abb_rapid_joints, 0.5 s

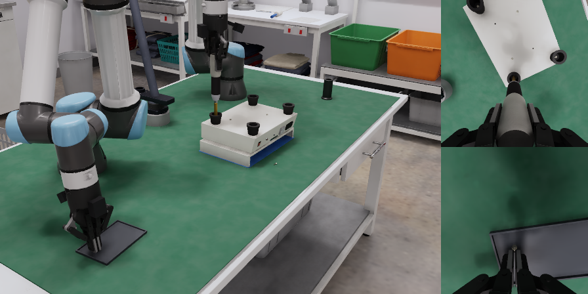R joints -59 10 136 151 84 126, 412 -691 29, 14 -1 -99, 8 100 0, 2. L joints 48 8 87 97 91 110, 331 -83 306, 1 0 -100, 88 -47 1, 34. Camera 1165 -1284 704, -51 75 -43, 83 56 1
T_ROB_R: MoveAbsJ [-59.2,10.0,135.8,151.2,83.9,125.6], vmax, fine, tool0;
T_ROB_R: g_MoveTo 1.8;
T_ROB_L: MoveAbsJ [48.4,8.5,87.3,96.7,90.8,110.1], vmax, fine, tool0;
T_ROB_L: g_MoveTo 34.4;

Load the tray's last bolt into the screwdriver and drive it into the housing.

T_ROB_R: MoveAbsJ [-59.2,10.3,135.9,151.5,83.9,125.6], vmax, fine, tool0;
T_ROB_R: g_MoveTo 0.0;
T_ROB_L: MoveAbsJ [48.5,8.7,88.0,97.3,90.8,110.1], vmax, fine, tool0;
T_ROB_L: g_MoveTo 24.6;
